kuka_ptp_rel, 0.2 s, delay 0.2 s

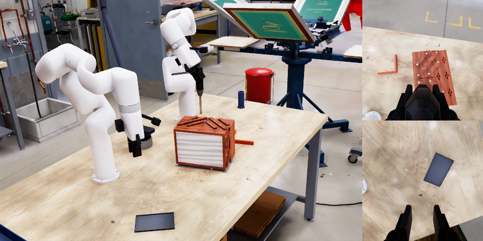R joints 22 -29 -34 129 -16 76 -67, 399 -450 290, 0 0 -100, 88 -47 0, 34. L joints 43 -30 13 121 -23 74 -112, 339 61 416, 52 8 -85, 16 -99 0, 32. Camera 1299 -1315 907, -57 72 -39, 80 59 -7

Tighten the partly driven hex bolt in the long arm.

L: PTP_REL {A1 0.33, A2 4.74, A3 4.41, A4 -4.94, A5 -0.64, A6 2.48, A7 4.48}
L: GRIP(0.0)
